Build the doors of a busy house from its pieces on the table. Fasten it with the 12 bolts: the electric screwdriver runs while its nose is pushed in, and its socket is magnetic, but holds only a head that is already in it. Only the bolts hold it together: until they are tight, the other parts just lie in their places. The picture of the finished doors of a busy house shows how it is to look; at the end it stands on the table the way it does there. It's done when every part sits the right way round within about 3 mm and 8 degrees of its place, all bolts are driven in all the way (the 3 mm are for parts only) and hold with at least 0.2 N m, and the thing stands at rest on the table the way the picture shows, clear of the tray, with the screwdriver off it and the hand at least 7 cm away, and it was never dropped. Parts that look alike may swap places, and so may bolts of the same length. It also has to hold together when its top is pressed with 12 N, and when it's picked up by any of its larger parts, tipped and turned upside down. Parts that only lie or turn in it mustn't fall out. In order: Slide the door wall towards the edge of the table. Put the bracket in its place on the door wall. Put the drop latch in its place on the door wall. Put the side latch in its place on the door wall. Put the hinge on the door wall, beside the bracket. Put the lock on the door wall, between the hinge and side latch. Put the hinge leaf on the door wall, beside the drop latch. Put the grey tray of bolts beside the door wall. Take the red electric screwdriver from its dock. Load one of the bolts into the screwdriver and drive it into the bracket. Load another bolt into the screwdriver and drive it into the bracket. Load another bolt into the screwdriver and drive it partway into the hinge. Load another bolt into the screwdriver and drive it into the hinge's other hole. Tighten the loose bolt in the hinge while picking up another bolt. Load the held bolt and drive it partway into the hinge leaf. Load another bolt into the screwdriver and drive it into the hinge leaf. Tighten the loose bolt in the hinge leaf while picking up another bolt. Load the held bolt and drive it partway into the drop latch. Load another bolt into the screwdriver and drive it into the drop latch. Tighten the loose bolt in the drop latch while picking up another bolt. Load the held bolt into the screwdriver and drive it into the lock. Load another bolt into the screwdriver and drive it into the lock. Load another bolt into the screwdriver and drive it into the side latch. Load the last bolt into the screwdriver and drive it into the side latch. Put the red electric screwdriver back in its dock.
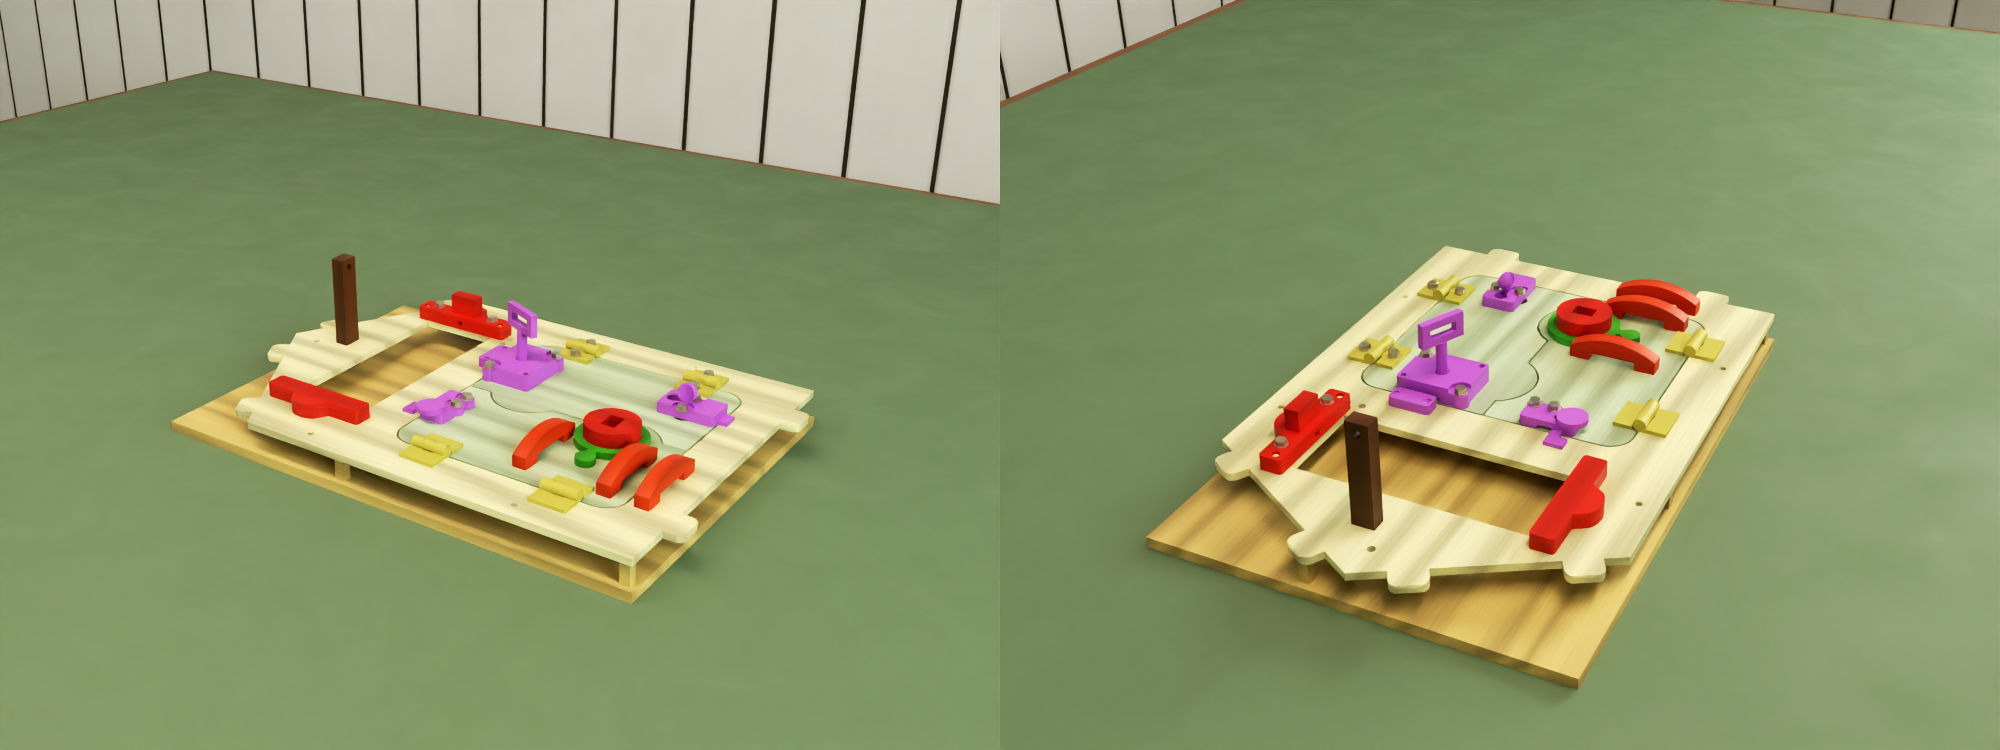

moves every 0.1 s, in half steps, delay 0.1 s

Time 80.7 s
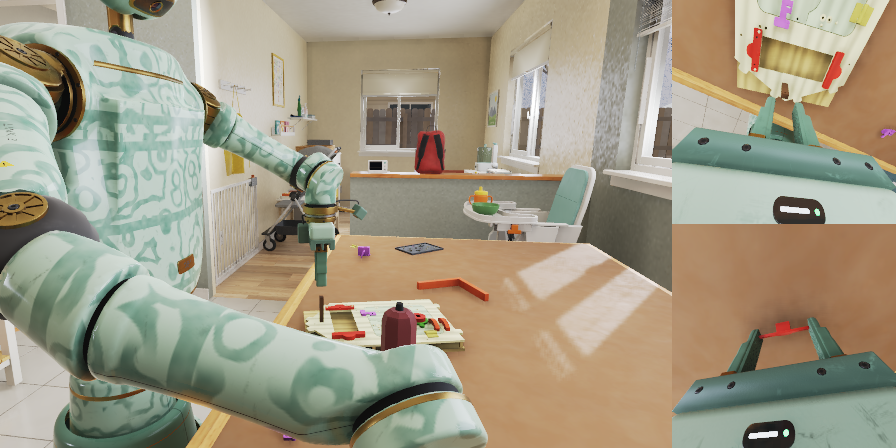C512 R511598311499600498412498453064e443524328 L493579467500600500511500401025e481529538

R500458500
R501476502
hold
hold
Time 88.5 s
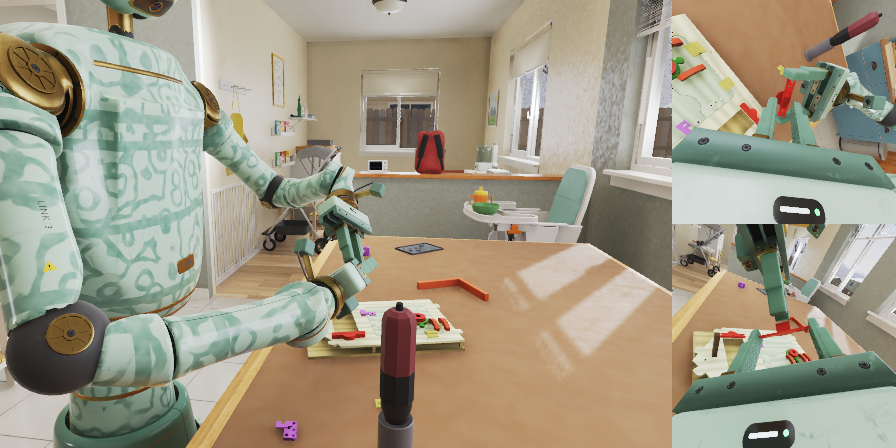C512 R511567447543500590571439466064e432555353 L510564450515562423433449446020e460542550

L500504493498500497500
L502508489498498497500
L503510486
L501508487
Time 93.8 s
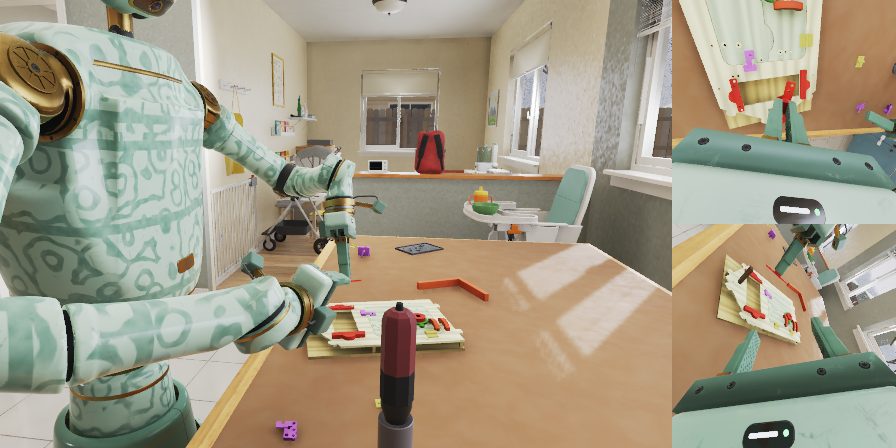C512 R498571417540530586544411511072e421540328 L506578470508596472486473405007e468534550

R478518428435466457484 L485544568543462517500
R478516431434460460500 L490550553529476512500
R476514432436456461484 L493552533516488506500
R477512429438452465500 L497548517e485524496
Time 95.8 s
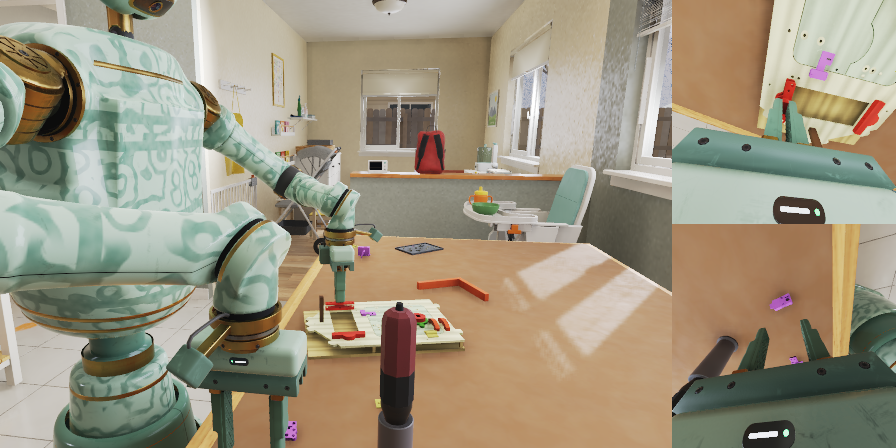C512 R479585352499600500401499516045e420513313 L503595483500600500511500401007e469536547

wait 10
L499502498500498500500
L497506499
L498508501501500497500
L498508501501500497500
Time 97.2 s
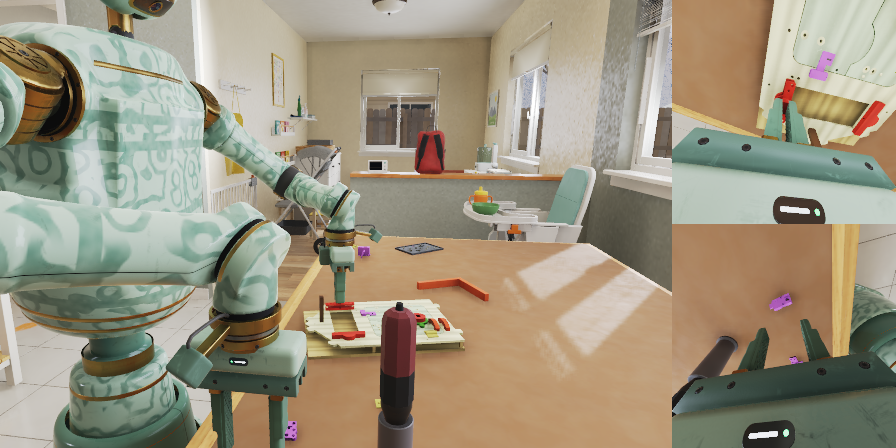C512 R479585352499600500401499516045e420513313 L503596483500600500512500401007e469536547

L498506501
hold
hold
L498504501
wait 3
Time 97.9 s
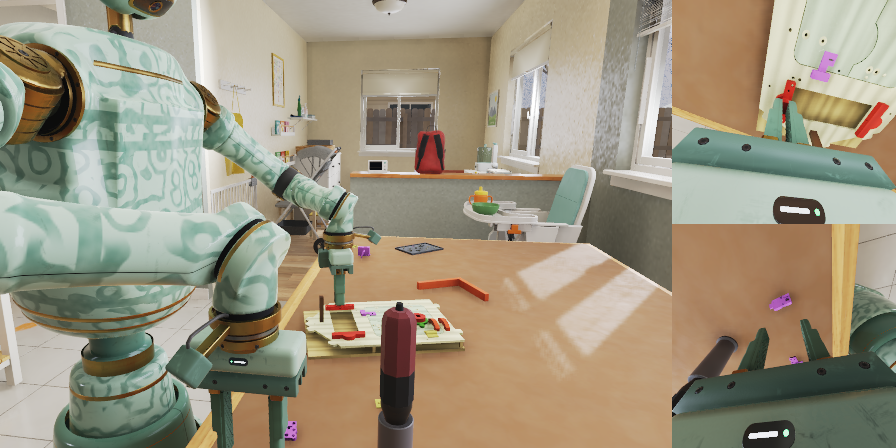C512 R479585352499600500401499516045e420513313 L503597483502600500512500401007e469537547

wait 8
L499504498
L499506498
L498508497
L496508498
L496506498
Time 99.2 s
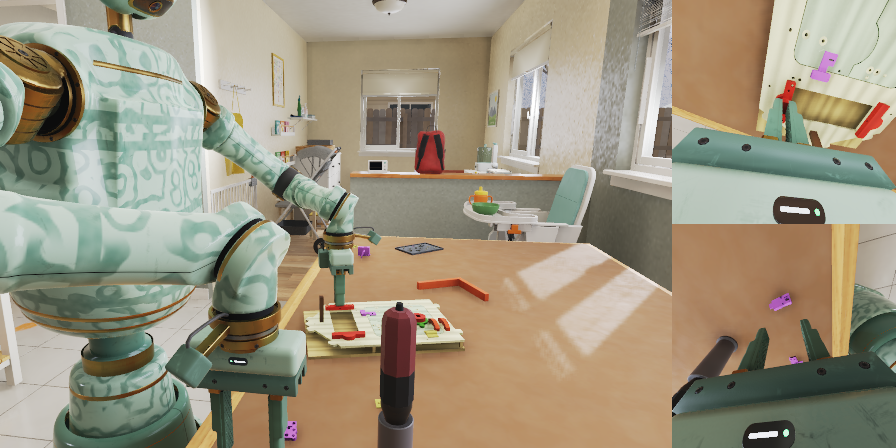C512 R479585352499600500401499516045e420513313 L503597483502600500512500401007e469537547

hold
L496506501
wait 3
L497506499
hold
L499506498
hold
hold
L501506497
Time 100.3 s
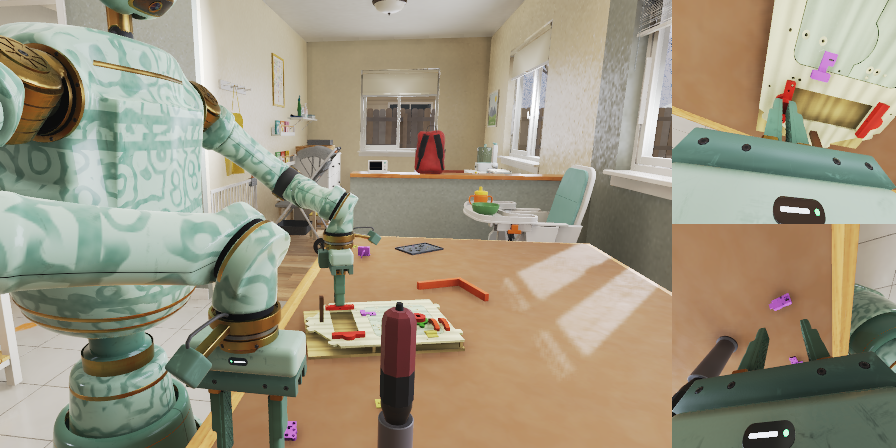C512 R479585352499600500401499516045e420513313 L503597483502600500512500401007e469537547

L502506499
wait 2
L501506502
hold
L499504503
hold
L500506500
L499506498
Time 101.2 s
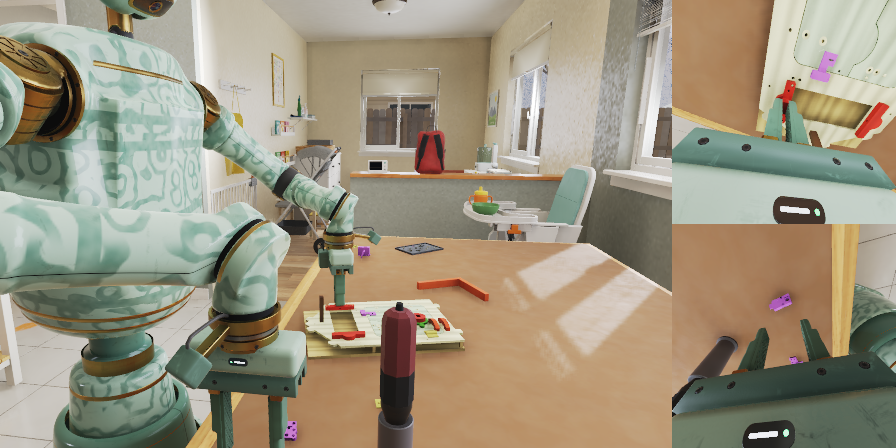C512 R479585352499600500401499516045e420513313 L503597483502600500512500401007e469537547

hold
hold
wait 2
Le523466509
hold
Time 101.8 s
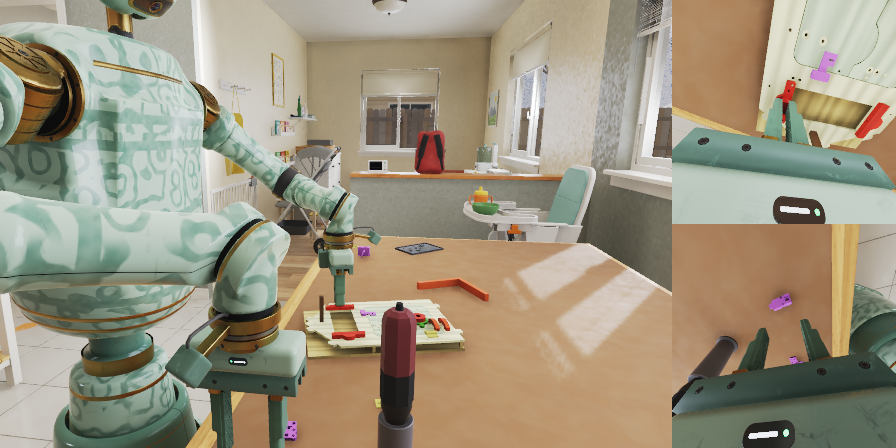C512 R479585352499600500401499516045e420513313 L503597483502600500512500401007e469537547

hold
hold
hold
hold
L497506499498500501514
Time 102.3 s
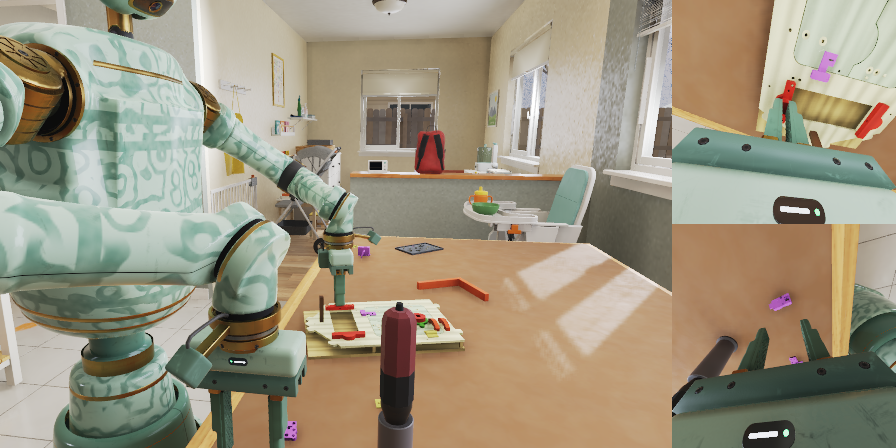C512 R479585352499600500401499516045e420513313 L503597483502600500512500401007e472532548

L497506499498500501507
L500502500
hold
hold
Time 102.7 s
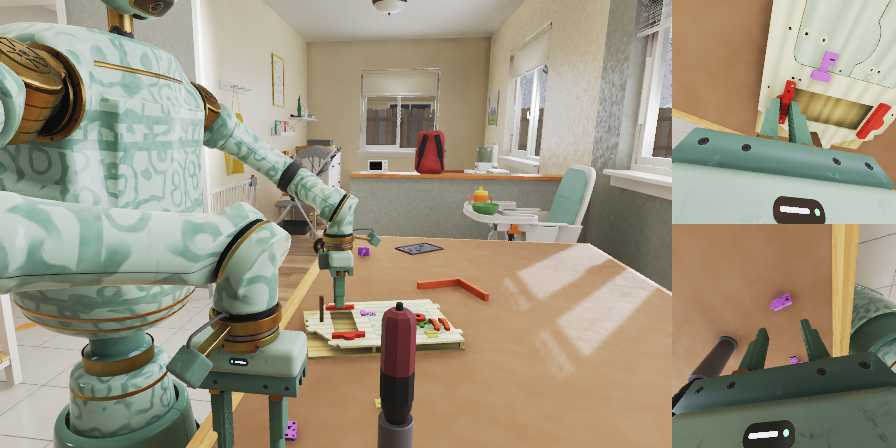C512 R479585352499600500401499516045e420513313 L503598483501600499512499401014e472532548

hold
L500498500
L500494500
L500484500
L500470500
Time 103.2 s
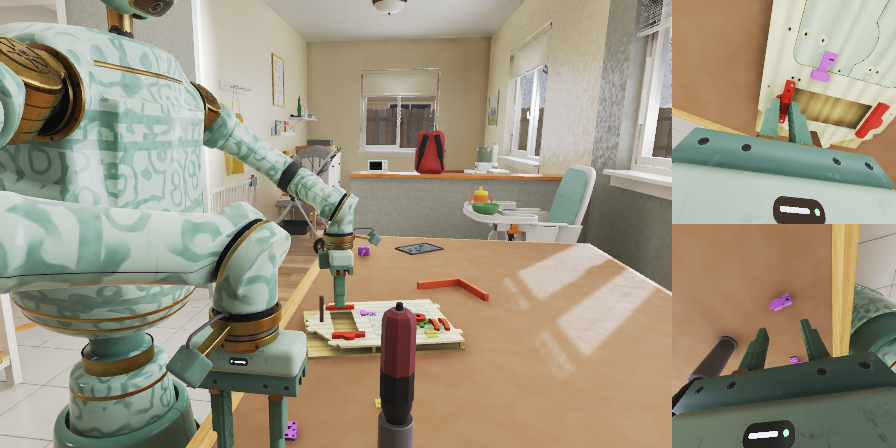C512 R479585352499600500401499516045e420513313 L503597483501600499512499401014e472532548

L500460500
L497458499
L498468501
L500484500
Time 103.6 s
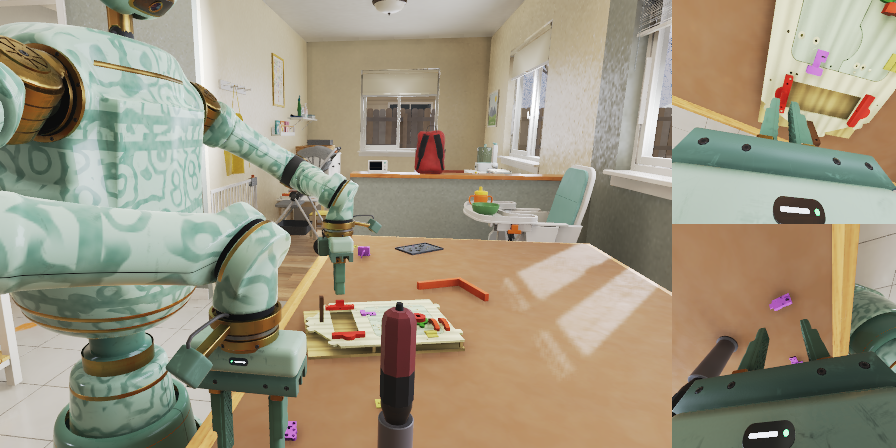C512 R479585352499600500401499516045e420513313 L503589483502600499512499401014e473529550

hold
hold
hold
L498500501
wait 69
R500502500497498499508
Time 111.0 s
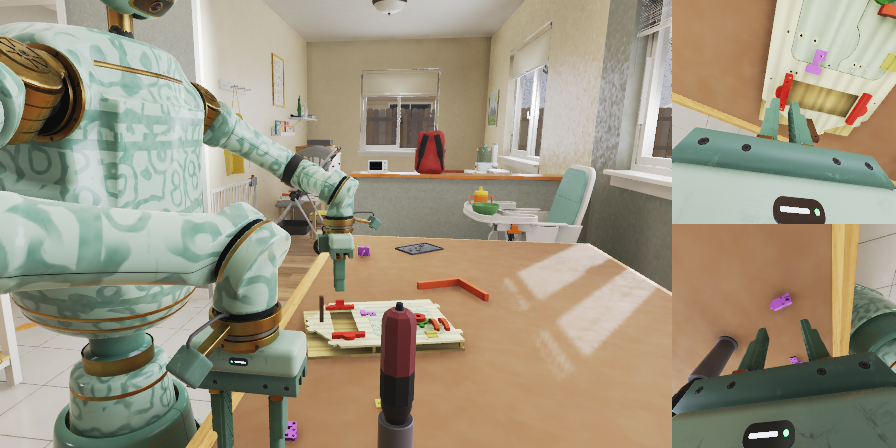C512 R479585352499600500401499516045e420513313 L503588483501600499512499401014e474528550

R501512497491492501500
R499526496484484501500
R501542490474476501500
R500552486471474500500
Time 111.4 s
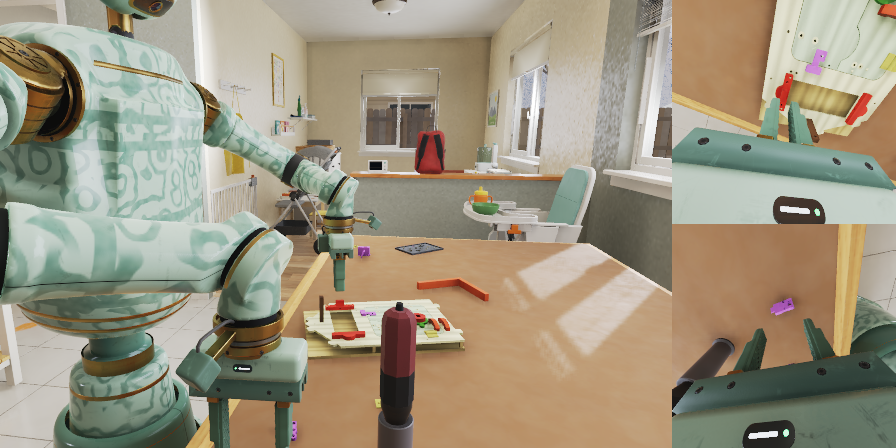C512 R479590351499599489400500506053e423517315 L503588483501600499512499401014e474528550

R501546487478480500500
R500532493488490501500
R498516497496496501500
R499506498
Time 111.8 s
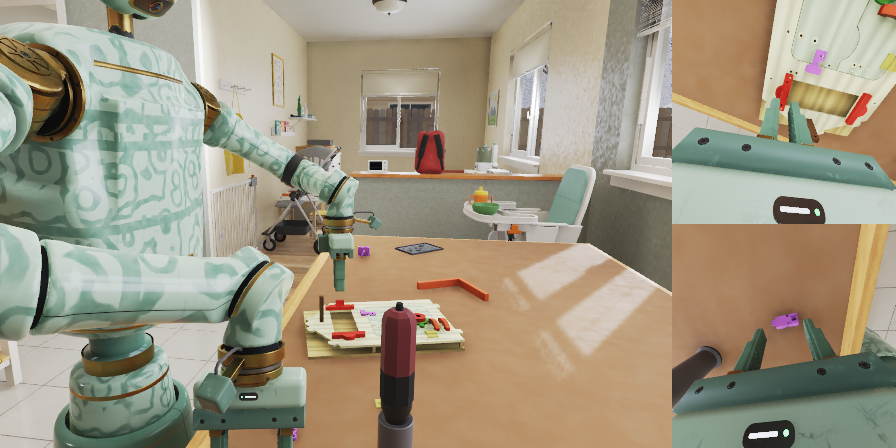C512 R479597350500598479400499497053e425521317 L503588483501600499512499401014e474528550

hold
hold
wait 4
R497504499
R496512498
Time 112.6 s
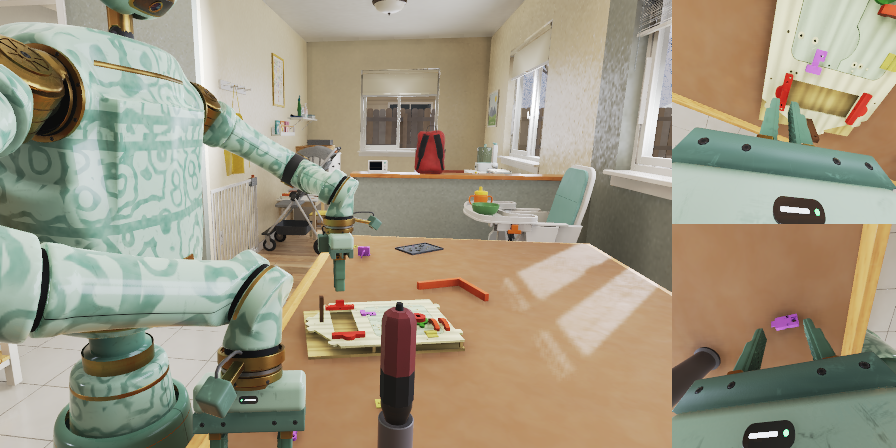C512 R479598349500598479400499496053e425521318 L503588483501600499512499401014e474528550

R498520497
R499522496
R499518496
R498512497
